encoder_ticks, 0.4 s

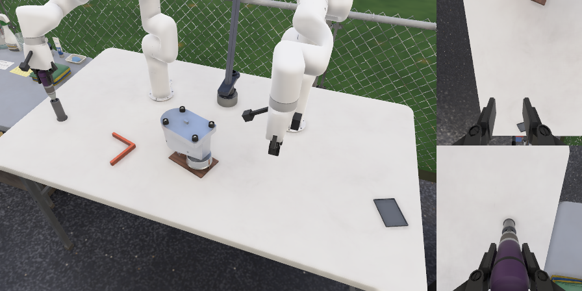R joints -19 -2 -32 122 10 55 -64, 384 -682 221, 19 2 -98, 13 -99 0, 37. L joints 38 -2 -37 106 -2 76 -89, 530 329 310, 0 0 -100, -100 0 0, 40. Camera 1255 409 1010, -66 -24 -71, -34 94 0
1830,2024,1688,3437,2163,2669,1321,37,2482,2020,1625,3250,2029,2914,1039,40

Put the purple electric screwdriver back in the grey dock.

1831,2025,1689,3443,2165,2661,1319,0,2482,2020,1625,3250,2029,2914,1039,40
